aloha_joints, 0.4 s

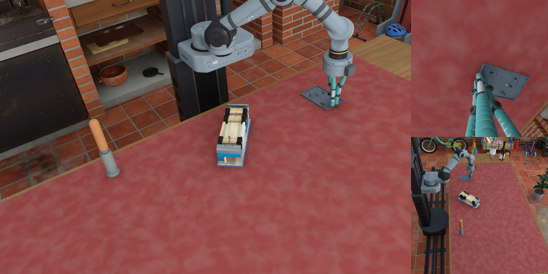R joints 6 -48 49 85 -14 54 57, 533 279 24, 0 0 -100, -47 -88 0, 6. Torso joints 676. Base. Camera 1436 -639 906, -72 29 -63, 46 88 -13
[0.096, -0.844, 0.852, 1.485, -0.251, 0.939, 0.988, 0.04, 0.676, 0.000, 0.000, 0.000]

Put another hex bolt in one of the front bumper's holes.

[0.100, -0.858, 0.813, 1.509, -0.256, 0.955, 0.993, 0.00, 0.676, 0.000, 0.000, 0.000]
